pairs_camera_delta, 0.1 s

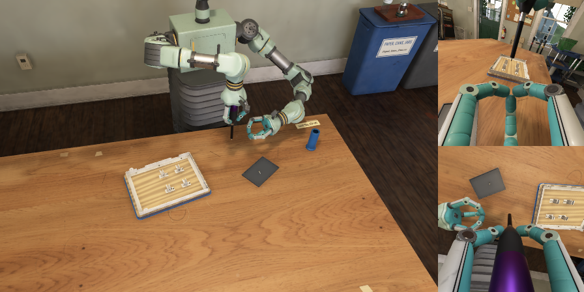R 51 -109 1303, -3 69 72, -100 -5 1, 24, tips 0 -22 144, 17 8 144, -17 8 144. L 127 -47 1442, -88 43 -23, -41 -90 -11, 6, tips 0 11 133, 10 -5 132, -10 -6 132. Base. Camera 1165, 2 -68 -73

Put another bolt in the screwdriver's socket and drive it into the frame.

R: position x=-49 y=+42 z=-17 rotation rx=-0.3 ry=+14.7 rz=+15.8 grip=-15 thumb thumb_x=+2 thumb_y=+25 thumb_z=-14 index index_x=-31 index_y=-22 index_z=-28 middle middle_x=+23 middle_y=-14 middle_z=-16 | L: position x=+9 y=+11 z=+0 rotation rx=+23.6 ry=-5.8 rz=-0.2 grip=+5 thumb thumb_x=+0 thumb_y=+3 thumb_z=+0 index index_x=+2 index_y=-2 index_z=+0 middle middle_x=-3 middle_y=-1 middle_z=+0 | base forward=+0 left=+0 turn_left=+0.0
